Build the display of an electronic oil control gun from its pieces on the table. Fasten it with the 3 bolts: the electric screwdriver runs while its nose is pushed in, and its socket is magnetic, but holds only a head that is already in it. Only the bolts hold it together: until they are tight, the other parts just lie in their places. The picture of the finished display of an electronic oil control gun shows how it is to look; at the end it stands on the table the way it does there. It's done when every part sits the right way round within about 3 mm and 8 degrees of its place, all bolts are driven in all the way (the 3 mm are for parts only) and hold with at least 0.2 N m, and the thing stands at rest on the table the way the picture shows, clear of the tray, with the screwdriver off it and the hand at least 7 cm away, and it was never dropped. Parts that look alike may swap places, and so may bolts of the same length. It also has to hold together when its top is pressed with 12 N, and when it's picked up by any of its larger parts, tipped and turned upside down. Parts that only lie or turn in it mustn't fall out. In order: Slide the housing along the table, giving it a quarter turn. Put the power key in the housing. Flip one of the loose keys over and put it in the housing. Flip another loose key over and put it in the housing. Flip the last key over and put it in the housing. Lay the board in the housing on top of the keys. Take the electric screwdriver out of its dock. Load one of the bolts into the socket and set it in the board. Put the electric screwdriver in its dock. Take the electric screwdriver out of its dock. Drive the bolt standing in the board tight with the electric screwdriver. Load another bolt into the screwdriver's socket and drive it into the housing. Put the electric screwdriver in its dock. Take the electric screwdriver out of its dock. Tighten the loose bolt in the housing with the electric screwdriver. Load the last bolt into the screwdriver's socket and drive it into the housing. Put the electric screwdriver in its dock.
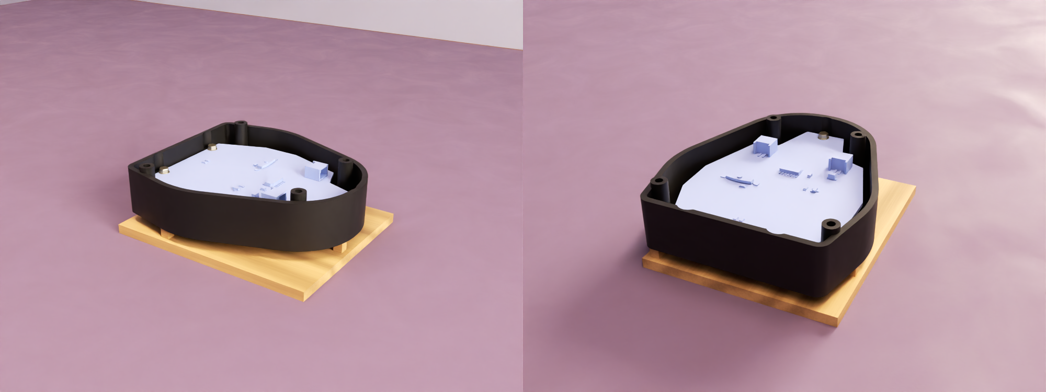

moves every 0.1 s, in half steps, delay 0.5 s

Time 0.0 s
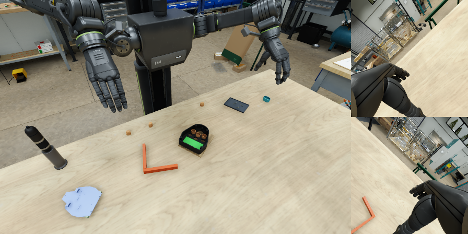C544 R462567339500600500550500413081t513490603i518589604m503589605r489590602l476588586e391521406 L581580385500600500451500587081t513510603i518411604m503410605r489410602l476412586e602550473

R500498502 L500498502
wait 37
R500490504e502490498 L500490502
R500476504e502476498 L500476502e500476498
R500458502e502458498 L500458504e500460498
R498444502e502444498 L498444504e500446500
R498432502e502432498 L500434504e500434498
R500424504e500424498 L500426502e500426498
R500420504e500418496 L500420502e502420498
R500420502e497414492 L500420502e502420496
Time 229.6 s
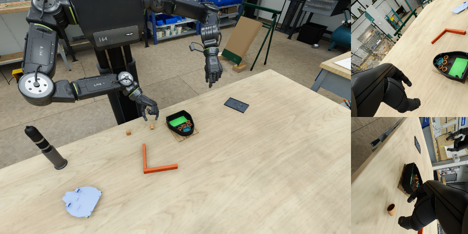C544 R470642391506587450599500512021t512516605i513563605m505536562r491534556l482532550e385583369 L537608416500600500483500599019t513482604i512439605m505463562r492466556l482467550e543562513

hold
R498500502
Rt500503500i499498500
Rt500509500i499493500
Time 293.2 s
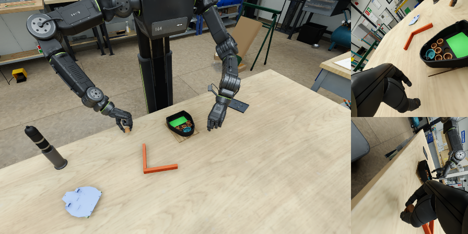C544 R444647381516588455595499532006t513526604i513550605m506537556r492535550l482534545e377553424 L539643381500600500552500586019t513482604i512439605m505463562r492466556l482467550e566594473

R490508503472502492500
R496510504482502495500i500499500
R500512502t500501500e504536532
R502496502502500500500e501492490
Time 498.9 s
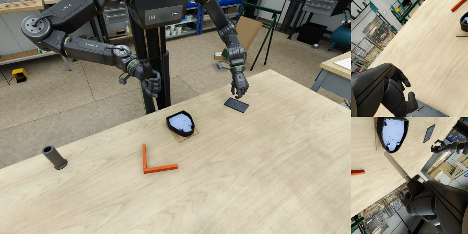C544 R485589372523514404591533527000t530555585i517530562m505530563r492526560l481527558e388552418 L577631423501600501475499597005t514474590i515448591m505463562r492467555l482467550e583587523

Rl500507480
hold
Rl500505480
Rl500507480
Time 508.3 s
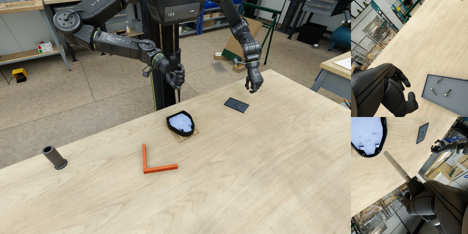C544 R502589381523514404591533527000t530555586i516529562m504530563r492526560l481527558e401551426 L594632432500600501475500597006t514474590i515448591m505463562r492467555l482467550e596587530

Rl500507480 L492514499500456498500
Rr499510478 L492518499500456498500
Rl500505480 L490520501500456498500
Rm501507479l500507480 L492522501500456500500
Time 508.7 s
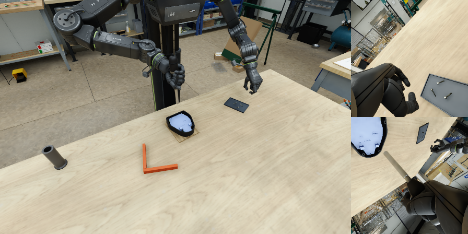C544 R502589381523514404591533527000t530555586i516529562m504530563r493526560l481527558e401551426 L593633432500600500457500590007t514474590i515446591m505463562r492467555l482467550e591591529

L492524501500456500500
Rl500505480 L492526499500456498500
Rl499507480 L492526499500456498500e440520470
Rm500507479 L492528499498456498500e422522467
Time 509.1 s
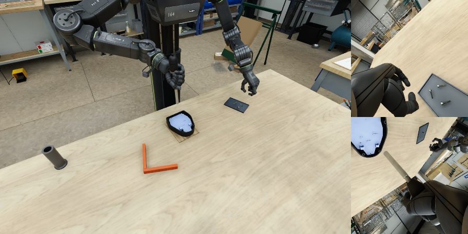C544 R502589381523514404591533527000t530555586i516529562m504530563r493526560l481527558e401551426 L591636432500600500434500575007t514474590i515446591m505463562r492467555l482467550e582597525

Rr498510478l500505480 L494530500498456500500e408520464
Rl500507480 L494532502500458500500e412514462
L492528501500464498500e424508463
Rl500505480 L494518502500476498500
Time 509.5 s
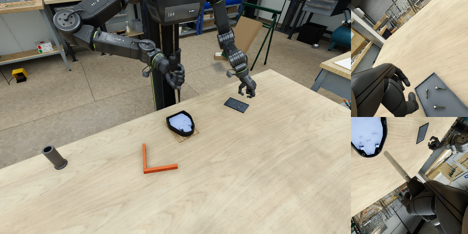C544 R502589381523514404591533527000t530555586i516529562m505530563r493526560l481527558e401551426 L590641431500600500416500555007t514474590i515446591m505463562r492467555l482467550e573600520

Rm500507479l499507480
hold
Rr499510478l500505480
Rl500507480
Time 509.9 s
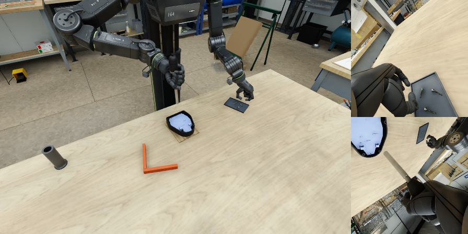C544 R502589381523514404591533527000t530555586i516529562m505530563r492526560l481527558e401551426 L589646431500600500405500531007t514475590i515446591m505463562r492467555l482467550e558603515

hold
Rl500505480
Rm499507479l500507480
hold
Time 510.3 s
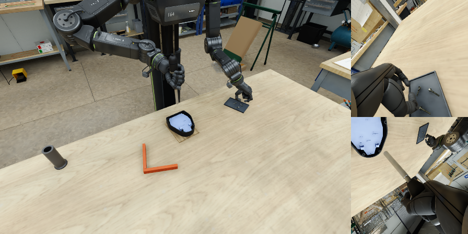C544 R502589381523514404591533527000t530555586i516529562m505530563r492526560l481527558e401551426 L588647431500600500404500527007t514475590i515446591m505463562r492467555l482467550e555603513

Rl500505480
Rl500507480
Rr500510478
Rm500507479l500505480
Rl500507480
hold
Rl500505480
Rl499507480
Rr499510478
Rl500505480
Rl500507480
Rm500507479
Rl500505480
Rl500507480
hold
Rr498510478l500505480
Rl500507480
hold
Rl500505480
Rl500507480
Rr499510478
Rl500505480 L500502502
Rl499507480 L498512496
L497520492
Rl500505480 L497522492
Rm501507479l500507480 L496520494
L498516498
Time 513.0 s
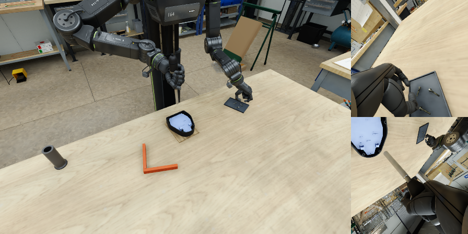C544 R502589381523514404591533527000t530555586i516529562m504530563r492526560l481527558e401551426 L588647431500600500404500527007t514475590i515446591m505463562r492467555l482467550e555603513

Rl500505480 L500514502
Rr500510478l500507480 L500512502
L500510502
Rm500507479l500505480
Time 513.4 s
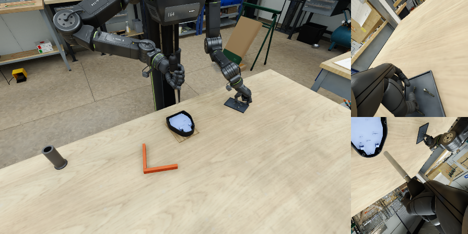C544 R502589381523514404591533527000t530555586i516529562m505530563r492526560l481527558e401551426 L588651429501600500404501527007t514475590i515446591m505463562r492467555l482467550e555603511

Rl500507480
Lt500501501
Rl500505480
Rr499510478l500507480
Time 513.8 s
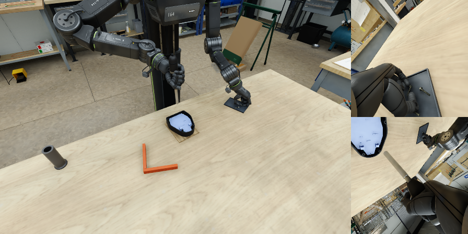C544 R502589381523514404591533527000t530555586i516529562m505530563r493526560l481527558e401551426 L588654429501600500404501527007t514475590i515446591m505463562r492467555l482467550e555603511

Li499499502
Rm499507479l500505480 Lt500499500i499501501
Rl499507480 Lt500496500i500504501
hold
Rr498510478l500505480 Li500504500
Rl500507480 Lt500498501i500504501
Li500504501
